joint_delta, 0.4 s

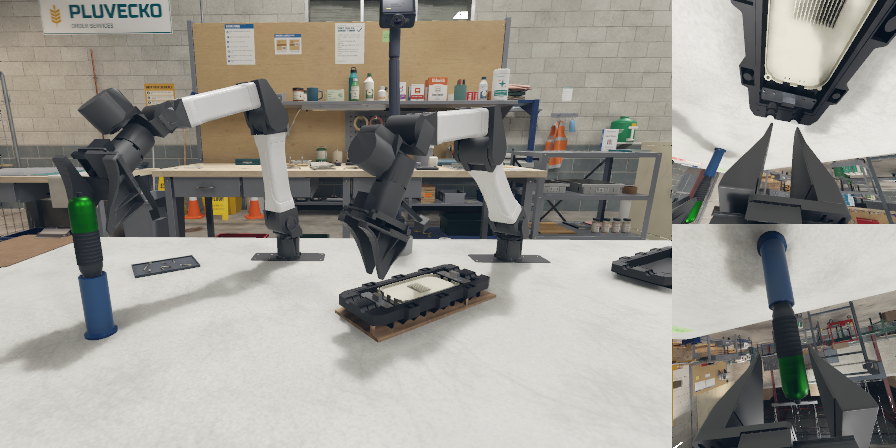R joints -41 8 99 23 63 -21, 450 -553 177, 82 -10 -56, 12 99 -1, 60. L joints 47 44 51 58 87 -6, 411 -87 91, 25 -36 -90, 81 58 0, 29. Camera 1019 -143 312, -97 -3 -22, -3 100 0

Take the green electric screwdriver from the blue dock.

R524543494470514512500
